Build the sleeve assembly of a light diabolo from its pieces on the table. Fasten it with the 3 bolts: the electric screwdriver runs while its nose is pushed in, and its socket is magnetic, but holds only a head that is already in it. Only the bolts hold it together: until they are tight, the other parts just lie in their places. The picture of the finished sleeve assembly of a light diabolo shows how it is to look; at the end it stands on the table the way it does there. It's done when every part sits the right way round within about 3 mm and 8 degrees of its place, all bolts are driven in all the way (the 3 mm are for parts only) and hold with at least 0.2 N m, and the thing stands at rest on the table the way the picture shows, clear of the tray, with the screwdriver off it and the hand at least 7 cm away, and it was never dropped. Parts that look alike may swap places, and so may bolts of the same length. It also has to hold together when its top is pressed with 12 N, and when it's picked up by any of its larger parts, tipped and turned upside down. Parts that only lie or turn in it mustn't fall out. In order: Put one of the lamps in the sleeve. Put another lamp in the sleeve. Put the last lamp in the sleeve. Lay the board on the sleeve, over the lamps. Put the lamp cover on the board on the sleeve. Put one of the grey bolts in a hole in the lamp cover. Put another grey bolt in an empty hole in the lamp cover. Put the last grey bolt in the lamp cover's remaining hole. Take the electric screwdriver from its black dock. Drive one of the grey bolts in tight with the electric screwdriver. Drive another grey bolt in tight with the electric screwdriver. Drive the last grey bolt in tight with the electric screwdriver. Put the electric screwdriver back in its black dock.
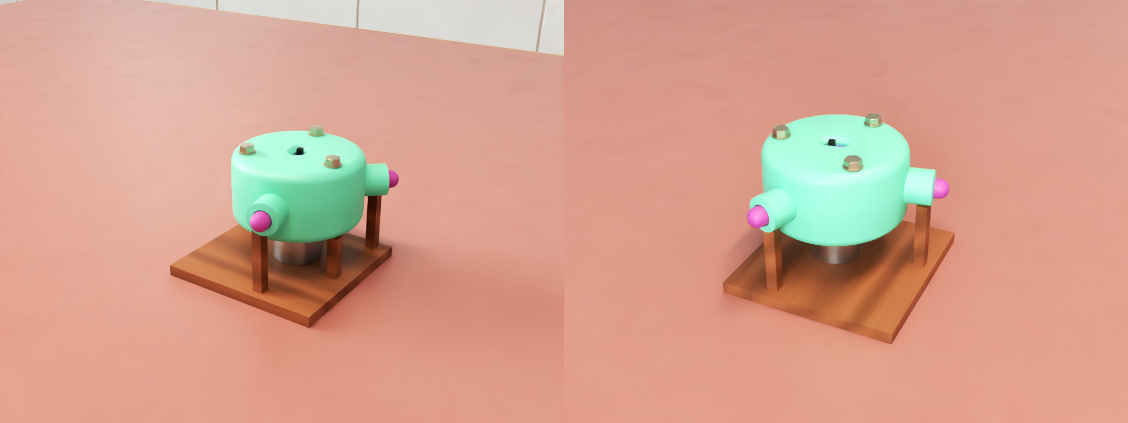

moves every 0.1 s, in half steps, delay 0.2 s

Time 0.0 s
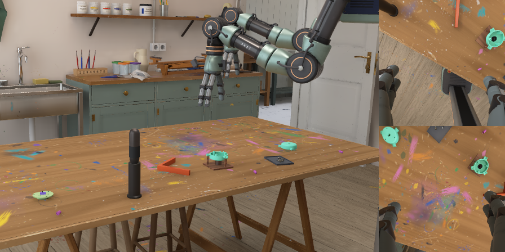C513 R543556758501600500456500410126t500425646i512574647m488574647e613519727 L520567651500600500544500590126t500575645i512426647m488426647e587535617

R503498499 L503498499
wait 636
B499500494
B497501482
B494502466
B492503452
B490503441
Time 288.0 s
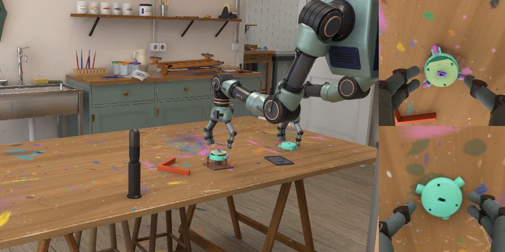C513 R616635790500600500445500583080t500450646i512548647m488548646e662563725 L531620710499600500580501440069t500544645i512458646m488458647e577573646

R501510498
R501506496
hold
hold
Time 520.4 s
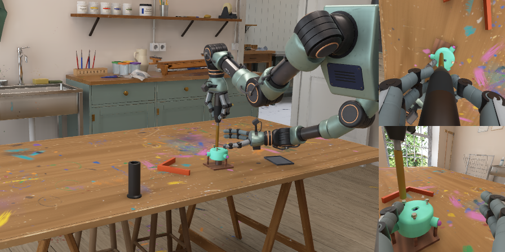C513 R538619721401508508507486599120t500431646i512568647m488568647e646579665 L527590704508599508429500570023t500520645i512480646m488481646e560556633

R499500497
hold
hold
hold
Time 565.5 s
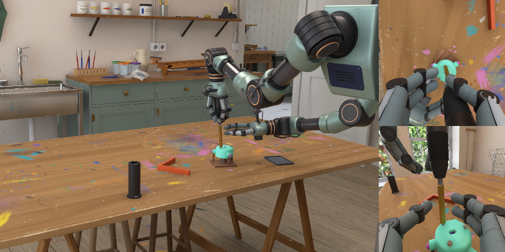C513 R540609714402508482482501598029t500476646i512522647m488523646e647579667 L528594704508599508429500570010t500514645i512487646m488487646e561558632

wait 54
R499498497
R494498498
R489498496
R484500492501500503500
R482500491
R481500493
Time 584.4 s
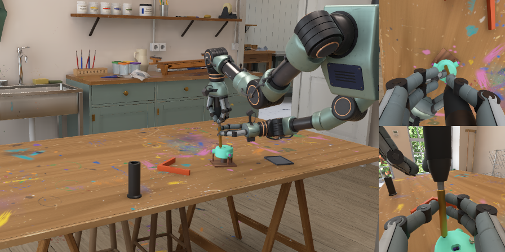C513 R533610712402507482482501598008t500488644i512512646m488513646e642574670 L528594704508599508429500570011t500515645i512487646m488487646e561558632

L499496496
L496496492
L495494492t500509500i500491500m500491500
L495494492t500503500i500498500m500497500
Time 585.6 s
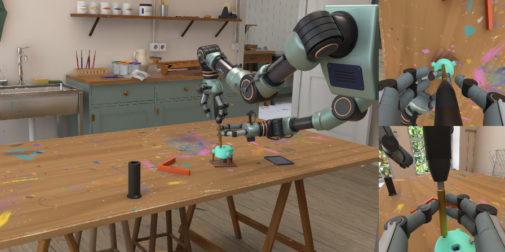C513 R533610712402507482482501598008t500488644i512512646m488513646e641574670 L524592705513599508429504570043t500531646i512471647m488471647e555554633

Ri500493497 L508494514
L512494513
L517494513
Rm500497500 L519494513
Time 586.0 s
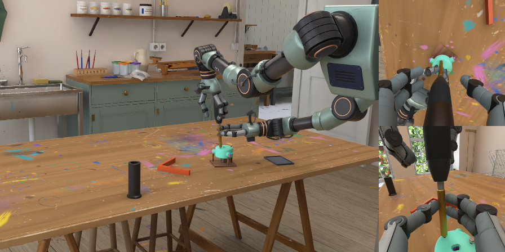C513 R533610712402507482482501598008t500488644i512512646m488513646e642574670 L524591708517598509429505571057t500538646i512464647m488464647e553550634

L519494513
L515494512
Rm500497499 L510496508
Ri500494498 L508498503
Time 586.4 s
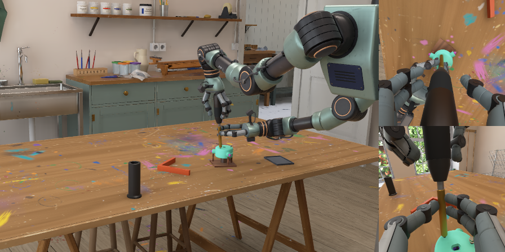C513 R533610712402507482482501598008t500488644i512512646m488513647e642574670 L527590711517598509429505571057t500538646i512464647m488464647e554548636

hold
hold
hold
hold
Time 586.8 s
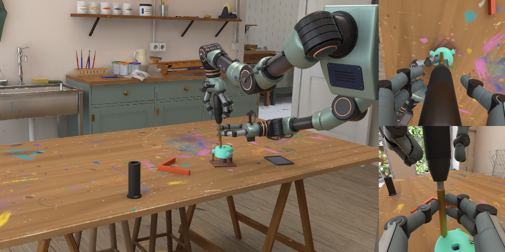C513 R533610712402507482482501598007t500488644i512512646m488513647e642574670 L528590712517598510429505571057t500538646i512464647m488464647e555547637

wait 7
Rm500496499
hold
Rm500496498
hold
hold
hold
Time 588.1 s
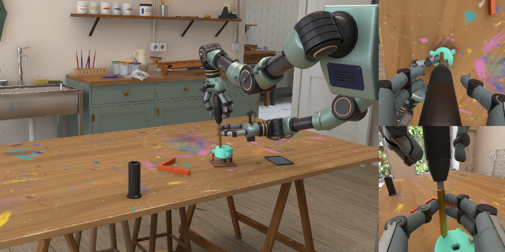C513 R533610712402507482482501598007t500488644i512512646m488513646e642574670 L528590712517598510429505571057t500538646i512464647m488464647e555547637

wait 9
Ri500495498
hold
hold
hold
hold
hold
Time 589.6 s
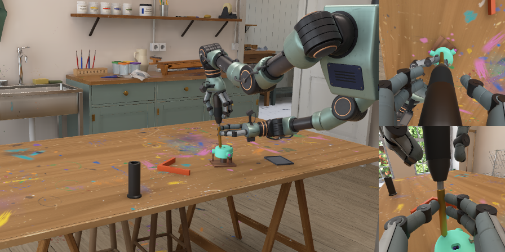C513 R533610712402507482482501598007t500488644i512512646m488513646e642574670 L528590712517598510429505571057t500538646i512464647m488464647e555547637

hold
hold
Rt500502499i500497499
hold
Rt500499501i500500501m500499500 L503496499
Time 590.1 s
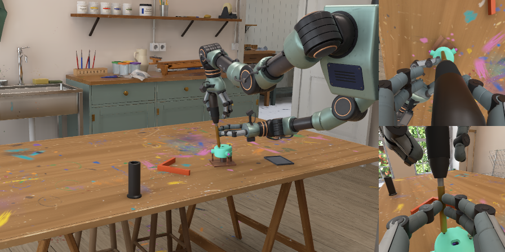C513 R533610712402507482482501598000t500493643i512508644m488510645e642574670 L528590712517598510429505571057t500538646i512464647m488464647e555547637

hold
hold
Ri500499500
Rt500501500m500499500
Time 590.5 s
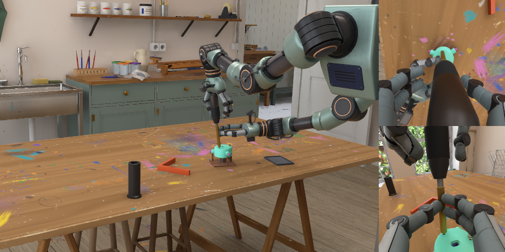C513 R533610712402507482482501598000t500492643i512508645m488509645e642574670 L528590712517598510429505571057t500538646i512464647m488464647e555547637

hold
hold
Rt500501500i500499500m500498500
hold
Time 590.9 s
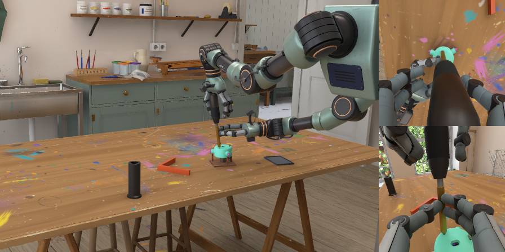C513 R533610712402507482482501598000t500492643i512507645m488509645e642574670 L528590712517598510429505571057t500538646i512464647m488464647e555547637

hold
Rt500501500i500499500
hold
Ri500499500
Rt500501500m500498500
hold
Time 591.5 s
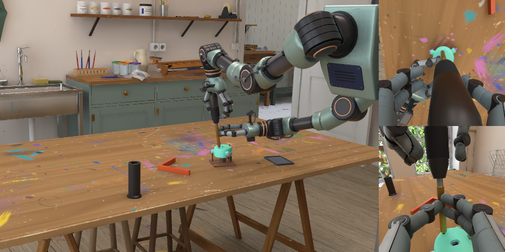C513 R533610713402507482482501598000t500493643i512506645m488508645e642574670 L528590712517598510429505571057t500538646i512464647m488464647e555547637

Ri500498500
Rt500501500
hold
hold
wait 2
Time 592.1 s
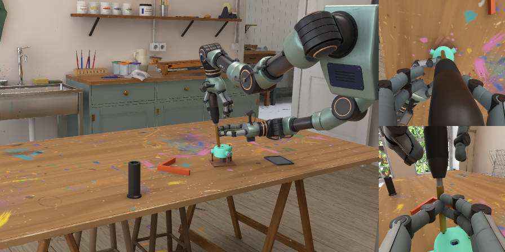C513 R533610713402507482482501598000t500494644i512505646m488507646e642574670 L528590712517598510429505571057t500538646i512464647m488464647e555547637

hold
hold
hold
hold
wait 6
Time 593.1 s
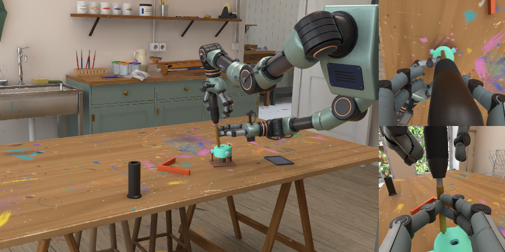C513 R533610712402507482482501598000t500494644i512505646m488507646e642574670 L528590712517598510429505571057t500538646i512464647m488464647e555547637

hold
hold
hold
hold
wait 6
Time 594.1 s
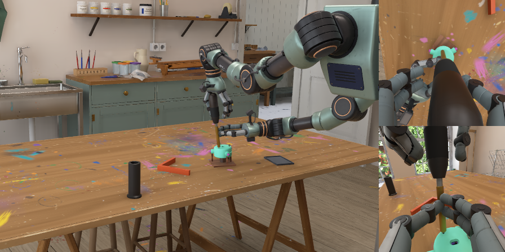C513 R533610712402507482482501598000t500494644i512505646m488507645e642574670 L528590712517598510429505571057t500538646i512464647m488464647e555547637

hold
hold
hold
hold
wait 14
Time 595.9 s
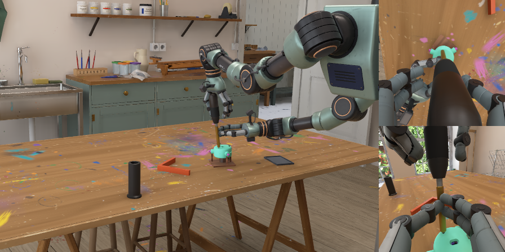C513 R533610712402507482482501598000t500494644i512505646m488506645e642574670 L528590712517598510429505571057t500538646i512464647m488464647e555547637

hold
hold
hold
hold
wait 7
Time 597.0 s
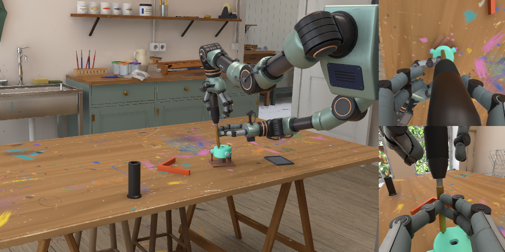C513 R533610712402507482482501598000t500494644i512505646m488506645e642574670 L528590712517598510429505571057t500538646i512464647m488464647e555547637

hold
hold
hold
hold
Rt500502499i500498499m500498499
hold
hold
hold
Rt500501500
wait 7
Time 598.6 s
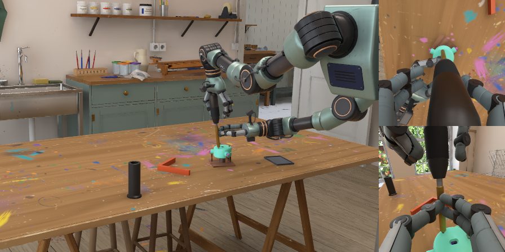C513 R533610712402507482482501598000t500495644i512505645m488506645e642574670 L528590712517598510429505571057t500538646i512464647m488464647e555547637

hold
hold
hold
hold
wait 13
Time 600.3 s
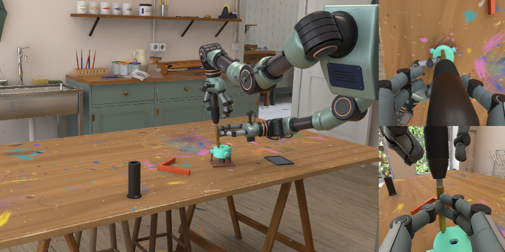C513 R533610712402507482482501598000t500495644i512505645m488506645e642574670 L528590712517598510429505571057t500538646i512464647m488464647e555547637

hold
hold
hold
hold
Rm500499500
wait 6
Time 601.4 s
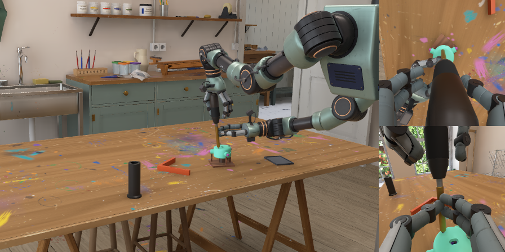C513 R533610712402507482482501598000t500495644i512505645m488506645e642574670 L528590712517598510429505571057t500538646i512464647m488464647e555547637

hold
hold
hold
hold
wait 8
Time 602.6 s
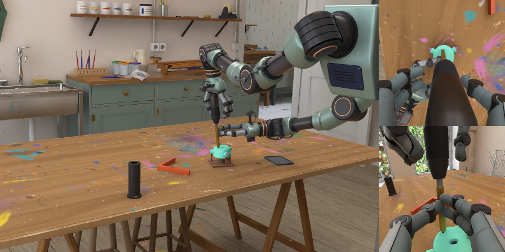C513 R533610712402507482482501598000t500495644i512505645m488506645e642574670 L528590712517598510429505571057t500538646i512464647m488464647e555547637

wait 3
R503496499
R504496499
hold
R505498498
hold
R504498499
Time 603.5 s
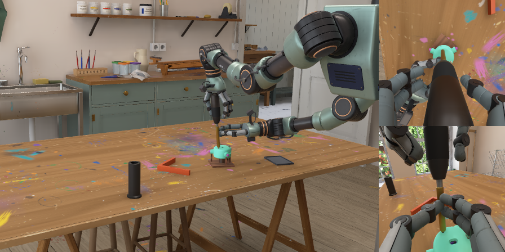C513 R533610713402507482482501598000t500495644i512505645m488506645e642574670 L528590712517598510429505571057t500538646i512464647m488464647e555547637

R504496499t500503499i500498499m500498499
Ri500497499m500497499
R501498496t500504499
Ri500496499m500497499
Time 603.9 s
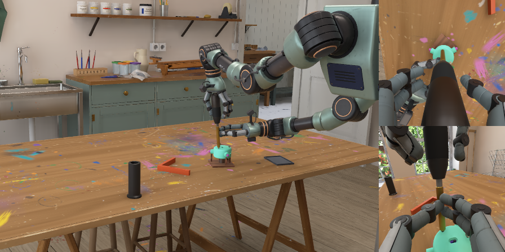C513 R534610713402507482482501598000t500495644i512505645m488506645e642575670 L528590712517598510429505571057t500538646i512464647m488464647e555547637

hold
Rt500504498m500497499
Rt500502499i500498499m500498500
R501496498
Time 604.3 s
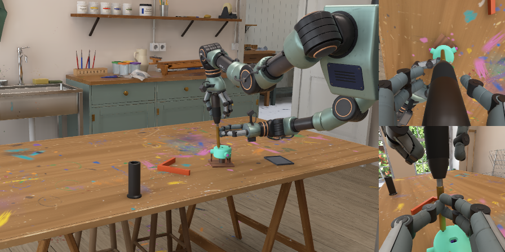C513 R534610713402507482482501598000t500496644i512504646m488505645e642575670 L528590712517598510429505571057t500538646i512464647m488464647e555547637

hold
hold
hold
hold
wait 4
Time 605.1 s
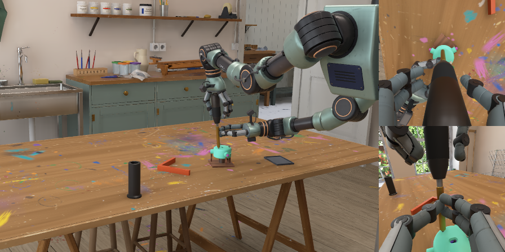C513 R533610713402507482482501598000t500495644i512504646m488505646e642575670 L528590712517598510429505571057t500538646i512464647m488464647e555547637

hold
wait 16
L499498496
L497500497
L497500497
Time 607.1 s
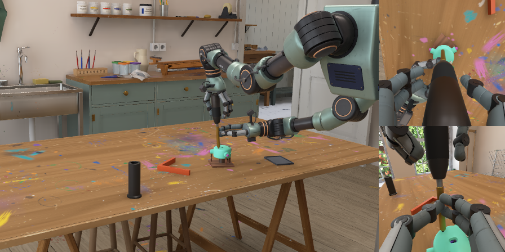C513 R533610713402507482482501598000t500495644i512504646m488505646e642575670 L528590712517598510429505571057t500538646i512464647m488464647e555547637

Ri500497499 L495500496
L493502495
L493504495
L497504497
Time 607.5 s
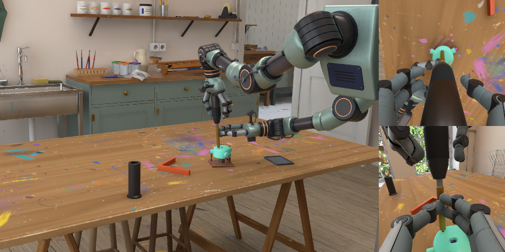C513 R533610713402507482482501598000t500495644i512504646m488505646e642575670 L527591712517598509429505571057t500538646i512464647m488464647e554547637

L499504496
hold
hold
hold
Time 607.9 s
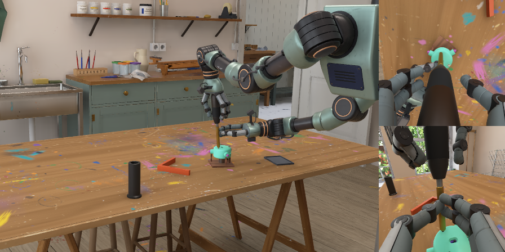C513 R533610713402507482482501598000t500495644i512504646m488505646e642575670 L526592712517598510429505571057t500538646i512464647m488464647e554547636

hold
L503498499
hold
hold
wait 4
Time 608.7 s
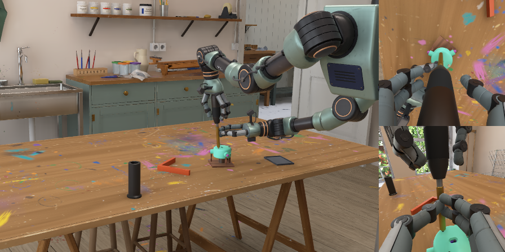C513 R533610713402507482482501598000t500495644i512504646m488505646e642575670 L526592712517598510429505571057t500538646i512464647m488464647e554547636

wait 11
Rt500503499
Rt500504499i500496499m500497499
Rt500503499i500497499m500498499
hold
hold
Rm500497499
hold
hold
hold
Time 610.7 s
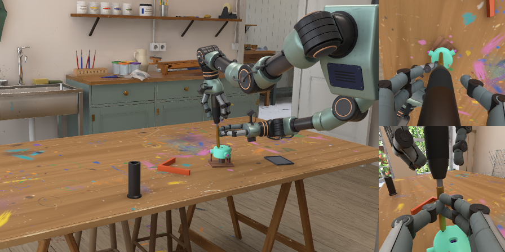C513 R533610713402507482482501598000t500495644i512504646m488505646e642575670 L526592712517598510429505571057t500538646i512464647m488464647e554547636

hold
hold
hold
hold
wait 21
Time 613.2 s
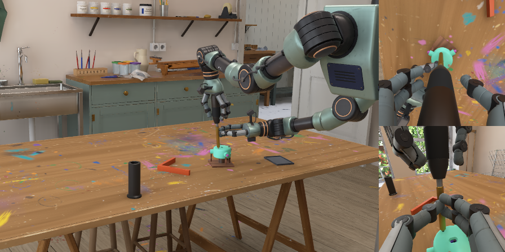C513 R533610713402507482482501598000t500495644i512504646m488504646e642575670 L526592712517598510429505571057t500538646i512464647m488464647e554547636

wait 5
L501498496
L501500496
L499500496
Rt500504499i500496499 L499500496
Rt500505498i500496498m500496498
Rt500504498 L501498496
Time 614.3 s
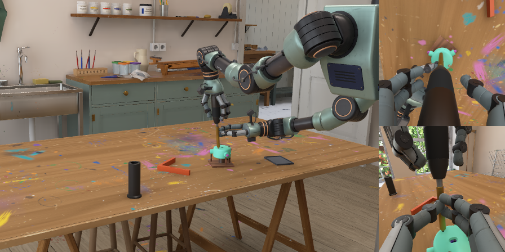C513 R533610713402507482482501598000t500495644i512504646m488504646e642575670 L526593712517598510429505571057t500538646i512464647m488464647e554547636

Rt500503498m500497499 Lt500496500i500503500m500503500
Ri500497499m500498499 L501498496t500495500i500505500m500505500
Rt500504498i500496499m500497499 Lt500495500m500505500
Rt500505498m500496499 Lt500496500
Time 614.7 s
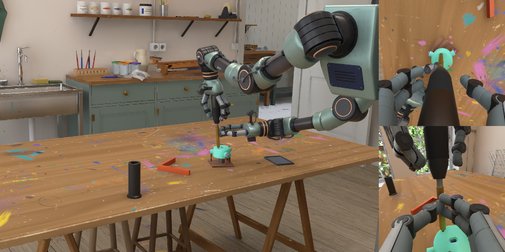C513 R533610713402507482482501598000t500496644i512504646m488504646e642575670 L526593712517598510429505571054t500536646i512465647m488465647e554547636

Ri500495498 Lt500493498i500505499m500505499
Rt500504498i500496498 Lt500491498i500507499m500507499
Rt500503499i500497499m500498499 Lt500491498i500507499m500507499
Lt500493499i500506499m500506499
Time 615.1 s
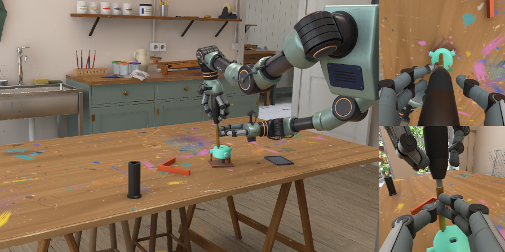C513 R533610713402507482482501598000t500496644i512503646m488504646e642575670 L526593711517598510429505571042t500529645i512470646m488470646e554547636

Lt500496500i500504500m500504500
Rt500505498i500496498m500497498 Lt500496500i500505500m500504500
Rt500504499m500497499 Lm500504500
Rt500504498 Lt500496499
Lt500494498i500505499m500505499
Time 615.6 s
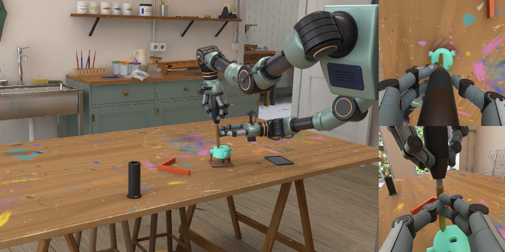C513 R534610713402507482482501598000t500496645i512503646m488504646e642575670 L526593711517598510429505571027t500522644i512477646m488478646e554547636

Lm500505499
Li500505499
Lt500494499
hold
Li500505499m500505499
Lt500493498i500506499
Lm500506499
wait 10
R503496499
R507496498
R511496500
R515496501t500505498i500496498m500496498
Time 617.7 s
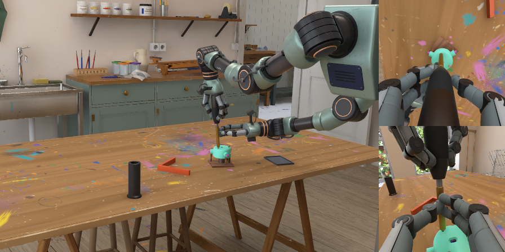C513 R534610713402507482482501598000t500496645i512503646m488504646e642575670 L526593711517598509429505571026t500521645i512478646m488479646e554547636

R518496502t500506498i500495498
R520496503
R519496501
R513496500t500504498i500496498m500497499
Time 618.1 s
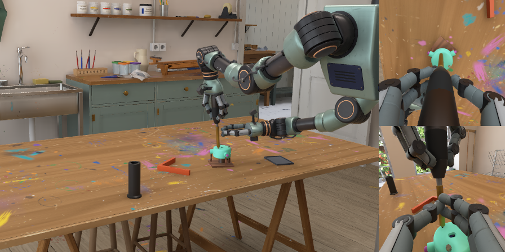C513 R537610713402507482482501598000t500496645i512503646m488504646e644576669 L526593711517598510429505571026t500521645i512478646m488479646e554547636

hold
R503498499
hold
hold
hold
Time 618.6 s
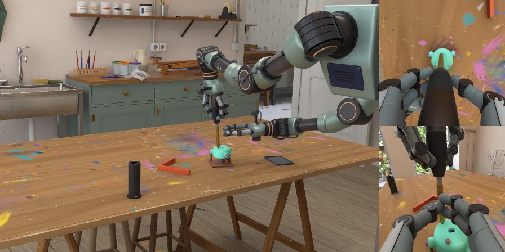C513 R539610714402507482482501598000t500496645i512503646m488504646e646578668 L526593711517598509429505571026t500521645i512478646m488479646e554547636

hold
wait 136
R506496500t500503499i500497499
R513496500t500504498i500496498
R523498502504498499500t500503499i500497499m500498499 L503496497499500502500
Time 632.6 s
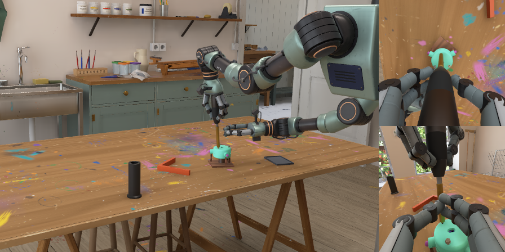C513 R539610714402507482482501598000t500496645i512503646m488504646e646578668 L526593711517598509429505571026t500521645i512478646m488479646e554547636

R528500504515498499500t500497500i500503500m500503500 L505496498
R528502506532496501500t500493500i500506500m500506500 L507496498499500502500
R523506506551492501500t500485500i500512500m500513500 L505496498499500504500
R516508510568488501500t500493501i500507501m500506501 L505498498
